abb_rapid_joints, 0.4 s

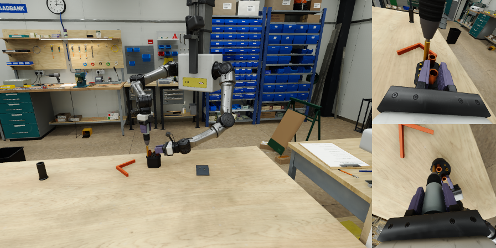R joints 79 11 -95 65 83 -80 -45, 617 -39 250, 0 -2 -100, -99 -17 0, 38. L joints 29 16 -50 64 -52 32 -102, 573 6 112, 40 -90 -18, -91 -41 0, 20. Torso joints 463. Base. Camera 1534 801 689, -81 -49 -32, -52 86 -1
T_ROB_R: MoveAbsJ [79.4,11.2,-95.5,64.8,83.1,-79.8,-44.9], vmax, fine, tool0;
T_ROB_R: g_MoveTo 37.5;
T_ROB_L: MoveAbsJ [29.2,16.4,-49.8,63.6,-51.8,32.2,-101.8], vmax, fine, tool0;
T_ROB_L: g_MoveTo 20.1;
Set_torso [462.6];
Set_base [0.0,0.0,0.0];

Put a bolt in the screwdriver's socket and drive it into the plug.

T_ROB_R: MoveAbsJ [76.3,11.6,-91.4,65.3,78.7,-81.2,-44.5], vmax, fine, tool0;
T_ROB_R: g_MoveTo 0.2;
T_ROB_L: MoveAbsJ [29.1,16.6,-49.9,64.2,-51.9,31.8,-101.6], vmax, fine, tool0;
T_ROB_L: g_MoveTo 0.0;
Set_torso [461.2];
